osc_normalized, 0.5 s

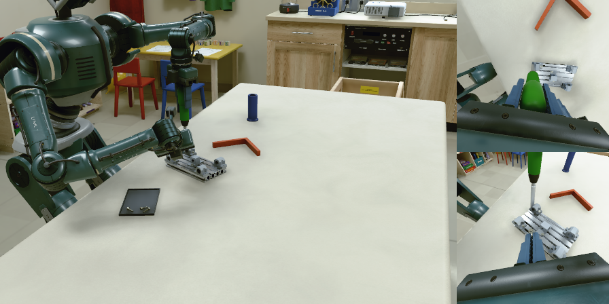R 399 -17 94, -24 77 -59, 86 45 24, 3. L 347 130 196, 0 0 -100, 87 -50 0, 36. Base. Camera 1052 -1245 682, -34 85 -39, 93 37 -1

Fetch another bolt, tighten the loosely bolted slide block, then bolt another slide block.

[0.065, 0.218, 0.030, 0.118, 0.300, -0.492, 1.00, -0.005, 0.002, -0.008, 0.000, 0.000, 0.000, 0.52, 0.000, 0.000, 0.000]
